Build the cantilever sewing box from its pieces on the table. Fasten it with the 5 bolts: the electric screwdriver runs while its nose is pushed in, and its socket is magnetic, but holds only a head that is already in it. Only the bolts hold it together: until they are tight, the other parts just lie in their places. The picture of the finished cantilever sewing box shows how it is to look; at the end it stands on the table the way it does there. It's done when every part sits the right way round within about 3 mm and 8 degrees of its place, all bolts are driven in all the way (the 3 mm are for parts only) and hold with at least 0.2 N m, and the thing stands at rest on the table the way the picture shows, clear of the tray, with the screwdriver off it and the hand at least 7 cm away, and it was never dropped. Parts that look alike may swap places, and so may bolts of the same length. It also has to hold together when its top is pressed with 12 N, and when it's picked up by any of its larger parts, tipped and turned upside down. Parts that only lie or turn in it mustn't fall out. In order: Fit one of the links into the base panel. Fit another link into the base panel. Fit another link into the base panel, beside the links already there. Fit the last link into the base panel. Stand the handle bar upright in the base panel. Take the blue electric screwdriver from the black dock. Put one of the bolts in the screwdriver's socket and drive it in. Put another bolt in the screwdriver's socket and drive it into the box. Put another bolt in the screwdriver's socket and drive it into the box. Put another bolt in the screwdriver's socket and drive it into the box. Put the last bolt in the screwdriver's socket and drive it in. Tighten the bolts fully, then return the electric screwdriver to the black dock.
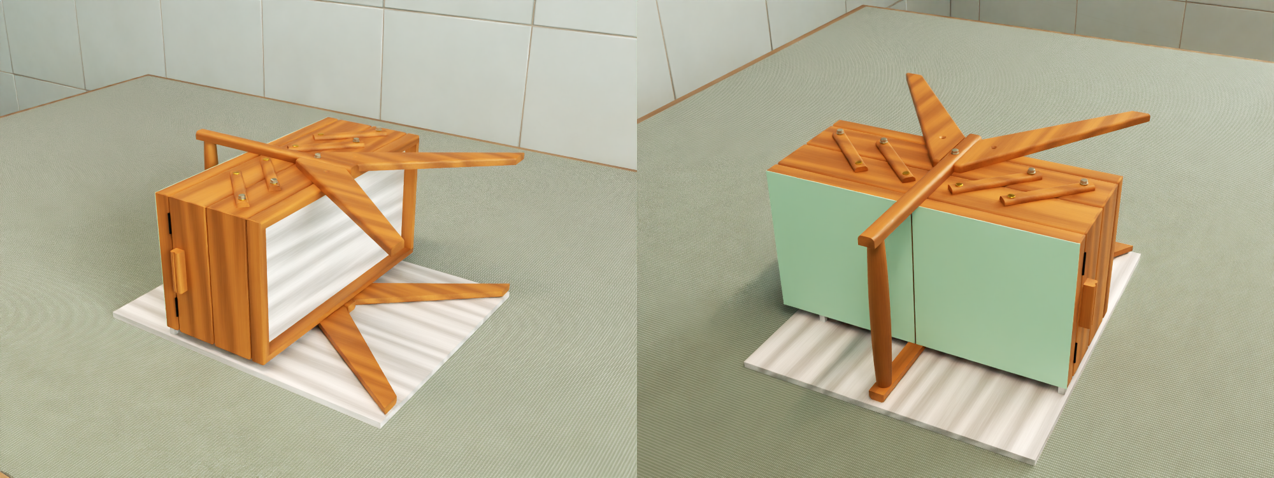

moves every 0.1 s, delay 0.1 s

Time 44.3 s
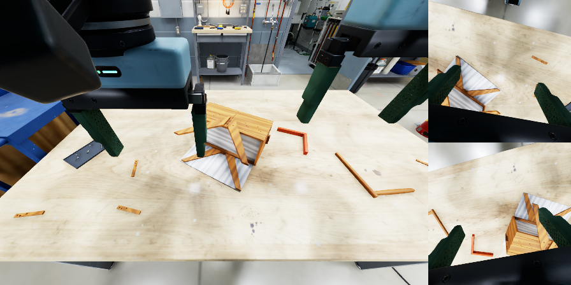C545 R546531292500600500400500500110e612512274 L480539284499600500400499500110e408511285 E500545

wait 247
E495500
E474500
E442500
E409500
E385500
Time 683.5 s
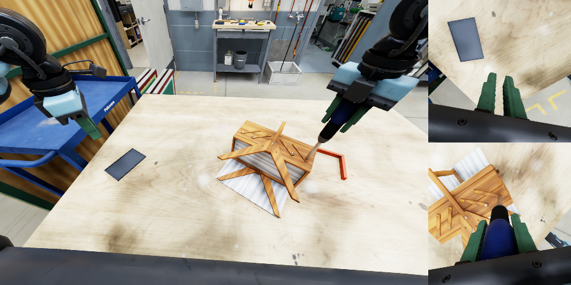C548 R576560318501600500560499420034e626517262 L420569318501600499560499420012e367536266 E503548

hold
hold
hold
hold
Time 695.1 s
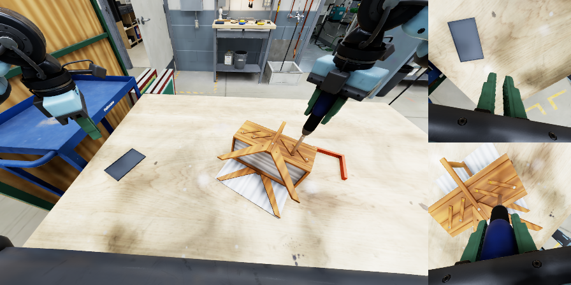C548 R566558324501600500560499420034e618515269 L420569317501600499560499420012e367536266 E503548

R479479513
R474490517
R476501516
R482508512
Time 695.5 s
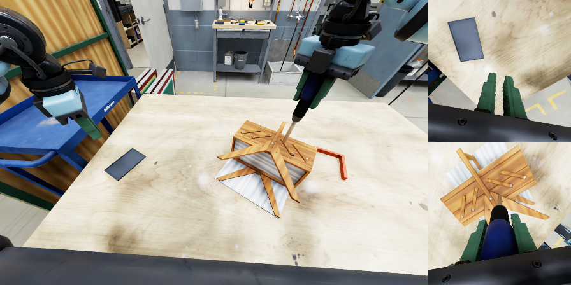C548 R557551330501600500560499420034e609511275 L420569317501600499560499420012e367536266 E503548

R490511507
R495511503
R498507501
hold
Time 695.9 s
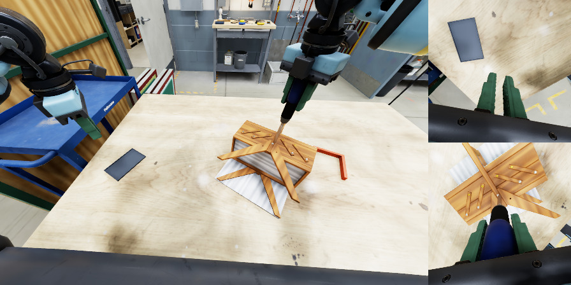C548 R552556333501600500560499420034e605512279 L420569317501600499560499420012e367536266 E503548

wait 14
R500499500
hold
hold
hold
hold
hold
hold
hold
hold
hold
hold
hold
hold
R499501501e498497500
R499503502
R499503501
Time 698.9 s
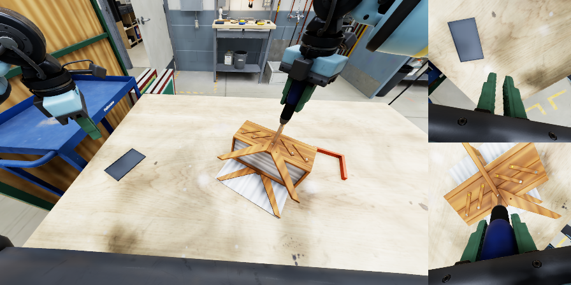C548 R552557333501600500560499420034e605512279 L420569317501600499560499420012e367536266 E503548

R500502500
hold
R500501500
R500501501
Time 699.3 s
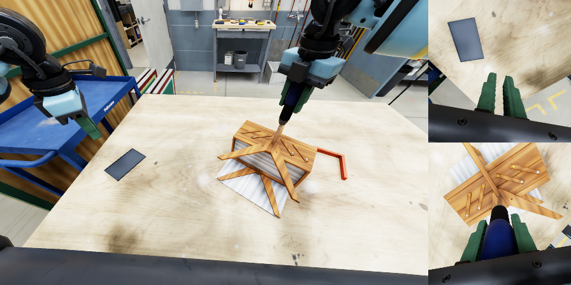C548 R552558334501600500560500420034e605512279 L420569317501600499560499420012e367536266 E503548

R499502501
hold
R500502499
hold
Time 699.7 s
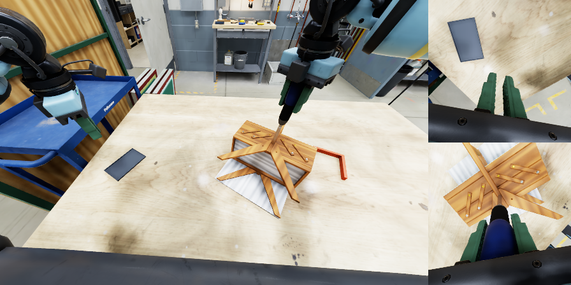C548 R552558334501600500560499420034e604512279 L420569318501600499560499420012e367536266 E503548

R501501499
R501502500
R501502501
R500502502
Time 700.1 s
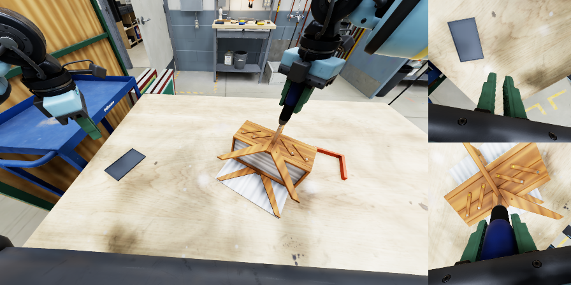C548 R552558333501600500560500420034e605513279 L420569317501600499560499420012e367536266 E503548

hold
R499503501
R499503500
hold
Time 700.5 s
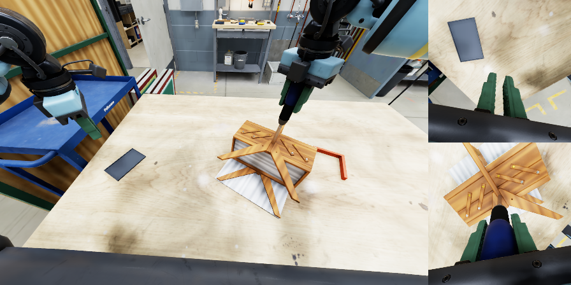C548 R552558334501600500560499420034e604513279 L420569317501600499560499420012e367536266 E503548

R500503500
R500506500
R499509501
R500509501
